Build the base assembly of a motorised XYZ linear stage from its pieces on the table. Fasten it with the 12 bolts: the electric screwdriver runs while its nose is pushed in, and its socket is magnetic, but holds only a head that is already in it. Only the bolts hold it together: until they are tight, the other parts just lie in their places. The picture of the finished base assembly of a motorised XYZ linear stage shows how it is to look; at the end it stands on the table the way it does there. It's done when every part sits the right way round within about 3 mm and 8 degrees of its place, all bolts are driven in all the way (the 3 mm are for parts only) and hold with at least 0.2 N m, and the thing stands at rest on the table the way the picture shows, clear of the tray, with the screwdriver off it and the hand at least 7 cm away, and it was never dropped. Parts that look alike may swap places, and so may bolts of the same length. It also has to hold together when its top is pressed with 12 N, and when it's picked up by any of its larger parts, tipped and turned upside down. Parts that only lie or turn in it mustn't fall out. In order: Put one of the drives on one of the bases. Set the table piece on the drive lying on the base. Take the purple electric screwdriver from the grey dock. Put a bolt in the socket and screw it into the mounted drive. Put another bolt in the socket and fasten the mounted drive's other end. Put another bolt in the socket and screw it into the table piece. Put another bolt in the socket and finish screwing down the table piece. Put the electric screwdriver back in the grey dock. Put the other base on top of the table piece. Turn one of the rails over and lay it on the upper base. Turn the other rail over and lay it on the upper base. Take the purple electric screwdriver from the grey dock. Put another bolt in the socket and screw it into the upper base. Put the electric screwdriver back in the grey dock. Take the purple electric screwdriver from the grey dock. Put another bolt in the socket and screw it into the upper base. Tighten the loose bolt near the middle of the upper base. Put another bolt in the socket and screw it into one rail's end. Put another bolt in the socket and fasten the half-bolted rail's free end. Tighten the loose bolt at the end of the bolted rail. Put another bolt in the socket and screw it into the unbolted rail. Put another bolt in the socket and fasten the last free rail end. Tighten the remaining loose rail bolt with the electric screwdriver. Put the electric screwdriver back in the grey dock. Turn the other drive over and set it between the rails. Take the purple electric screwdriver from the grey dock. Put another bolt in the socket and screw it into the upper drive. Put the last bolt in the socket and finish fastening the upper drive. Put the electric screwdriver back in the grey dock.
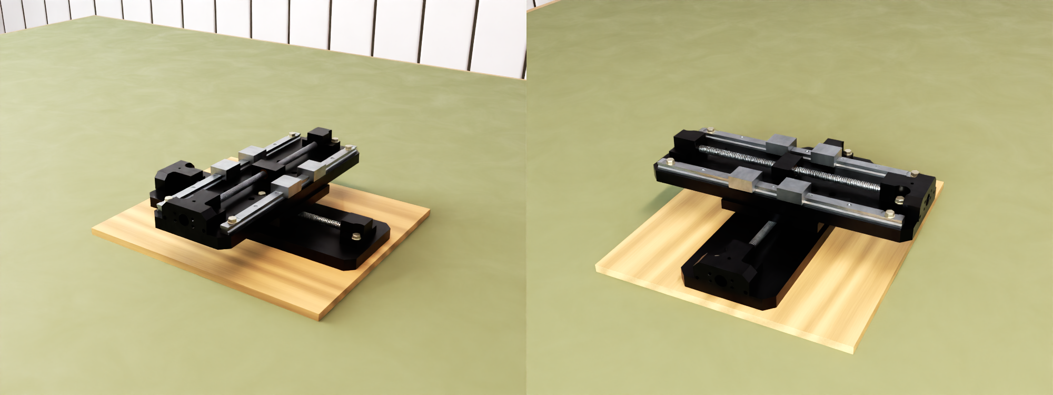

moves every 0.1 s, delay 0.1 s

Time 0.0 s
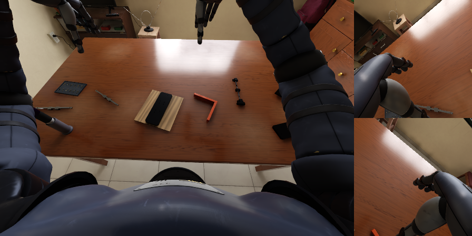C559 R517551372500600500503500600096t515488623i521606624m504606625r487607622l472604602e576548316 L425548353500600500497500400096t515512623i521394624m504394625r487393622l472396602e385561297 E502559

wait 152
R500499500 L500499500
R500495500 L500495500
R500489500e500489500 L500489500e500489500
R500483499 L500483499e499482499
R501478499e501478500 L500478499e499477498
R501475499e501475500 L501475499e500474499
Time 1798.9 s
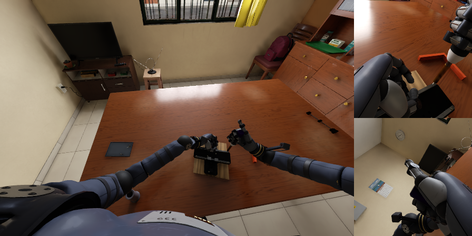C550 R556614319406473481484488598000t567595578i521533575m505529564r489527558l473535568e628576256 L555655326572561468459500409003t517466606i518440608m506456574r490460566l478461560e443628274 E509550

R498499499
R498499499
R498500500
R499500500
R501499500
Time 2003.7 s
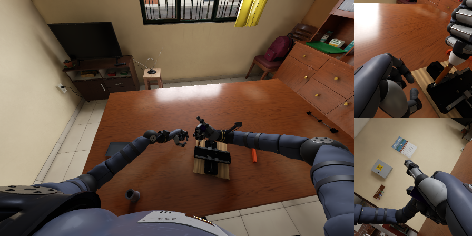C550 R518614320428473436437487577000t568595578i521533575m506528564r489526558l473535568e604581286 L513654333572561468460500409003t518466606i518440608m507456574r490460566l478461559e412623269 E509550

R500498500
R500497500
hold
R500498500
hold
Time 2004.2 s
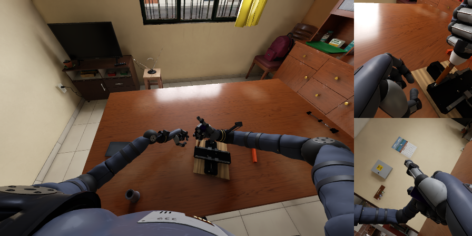C550 R518613320428473437437488577000t568595578i521533575m506528564r489526558l473535568e605581285 L513654333572561468460500409003t518466606i518440608m507456574r490460566l478461559e412623269 E509550

hold
R500499500
hold
hold
hold
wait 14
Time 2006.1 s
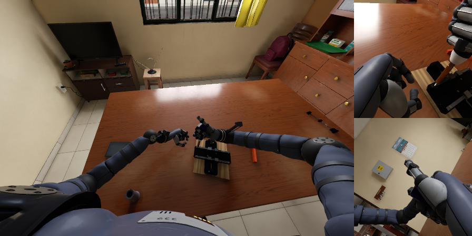C550 R518613320428473437437487577000t568595578i521533575m506528564r489526558l473535568e605581285 L513654333572561468460500409003t518466606i518440608m507456574r490460566l478461559e412623269 E509550

hold
hold
hold
hold
hold
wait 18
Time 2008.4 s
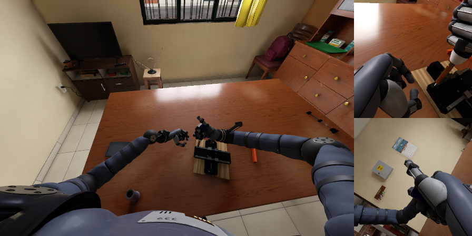C550 R518613320428473437437487577000t568595578i521533575m506528564r489526558l473535568e605581285 L513654333572561468460500409003t518466606i518440608m507456574r490460566l478461559e412623269 E509550

hold
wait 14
R499499501
R499499503
R499500502
R500501501
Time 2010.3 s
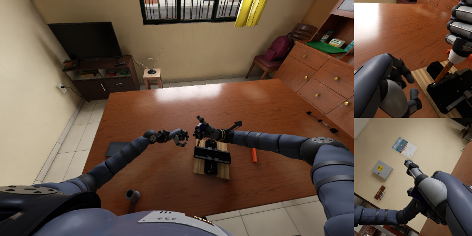C550 R518613320428473437437487577000t568595578i521533575m506528564r489526558l473535568e604581286 L513654333572561468460500409003t518466606i518440608m507456574r490460566l478461559e412623269 E509550

hold
R500501500
hold
R499501499
hold
R499501499
hold
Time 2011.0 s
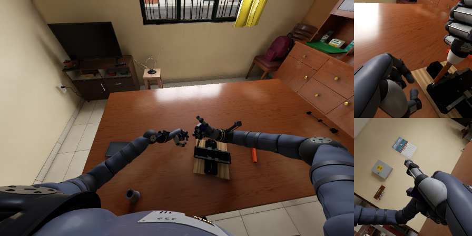C550 R518614320428473436437487577000t568595578i521533575m506528564r489526558l473535568e604581286 L513654333572561468460500409003t518466606i518440608m507456574r490460566l478461559e412623269 E509550

R501500500
R502501500
R502501500
R502501500
hold
hold
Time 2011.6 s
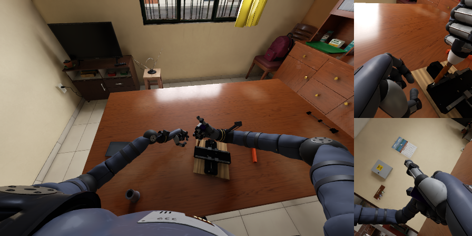C550 R518614320428473436437487577000t568595578i521533575m506528564r489526558l473535568e604581286 L513654333572561468460500409003t518466606i518440608m507456574r490460566l478461559e412623269 E509550

R499499500
hold
R499500500
hold
hold
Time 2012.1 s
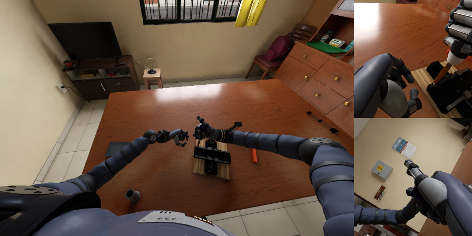C550 R518614321428473437437487577000t568595578i521533575m506528564r489526558l473535568e604582286 L513654333572561468460500409003t518466606i518440608m507456574r490460566l478461559e412623269 E509550

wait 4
R500500500
R500501500
hold
R499501500
hold
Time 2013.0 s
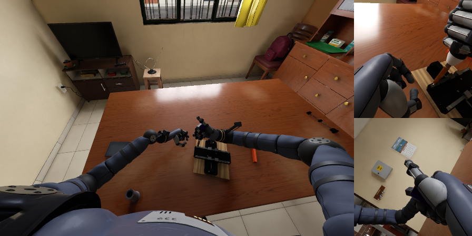C550 R518615321428473437437487577000t568595578i521533575m506528564r489526558l473535568e603582286 L513654333572561468460500409003t518466606i518440608m507456574r490460566l478461559e412623269 E509550

R500500499
hold
hold
hold
hold
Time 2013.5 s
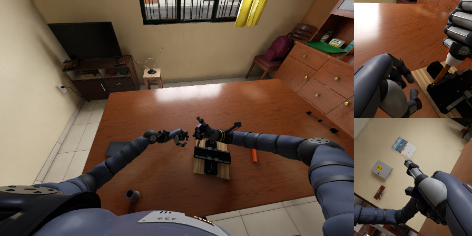C550 R518615321428473437437487577000t568595578i521533575m506528564r489526558l473535568e603582286 L513654333572561468460500409003t518466606i518440608m507456574r490460566l478461559e412623269 E509550

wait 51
R500499500
R501499500
R501500500
R500501500
R499502500
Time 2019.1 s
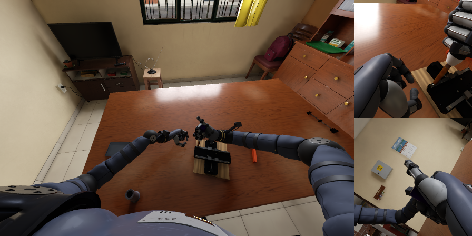C550 R518615321428472437437487577000t568595578i521533575m506528564r489526558l473535568e603582286 L513654333572561468460500409003t518466606i518440608m507456574r490460566l478461559e412623269 E509550

hold
R500501500
hold
hold
hold
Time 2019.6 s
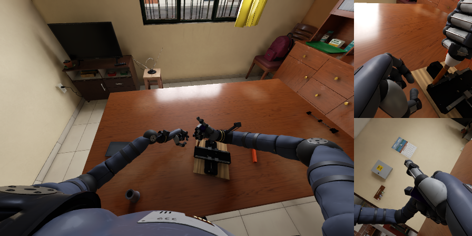C550 R518616321428473436437487577000t568595578i521533575m506528564r489526558l473535568e603583286 L513654333572561468460500409003t518466606i518440608m507456574r490460566l478461559e412623269 E509550

hold
hold
hold
hold
hold
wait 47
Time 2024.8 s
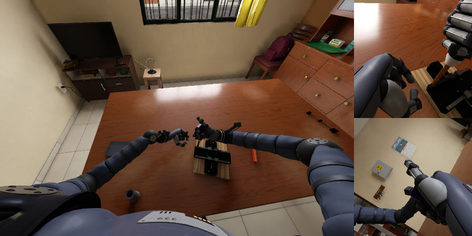C550 R518616321428473436437487577000t568595578i521533575m506528564r489526558l473535569e603583286 L513654333572561468460500409003t518466606i518440608m507456574r490460566l478461559e412623269 E509550

hold
hold
hold
R500500500
R500500501
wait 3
R501501501
hold
R500501502
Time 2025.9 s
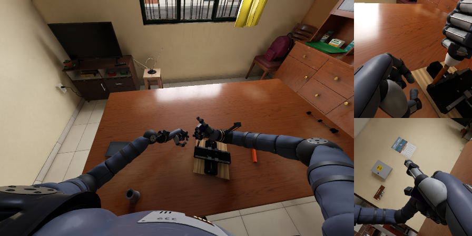C550 R518616321428473437437487577000t568595578i521533575m506528564r489526558l473535569e603583286 L513654333572561468460500409003t518466606i518440608m507456574r490460566l478461559e412623269 E509550

hold
hold
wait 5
R501501501
hold
hold
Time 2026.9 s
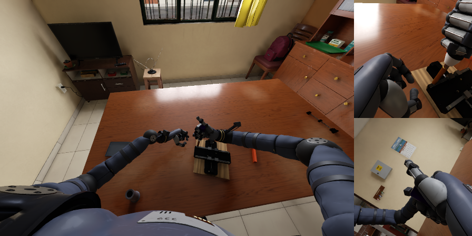C550 R518616321428472437437488577000t568595578i521533575m506528564r489526558l473535569e603583286 L513654333572561468460500409003t518466606i518440608m507456574r490460566l478461559e412623269 E509550

hold
hold
hold
hold
hold
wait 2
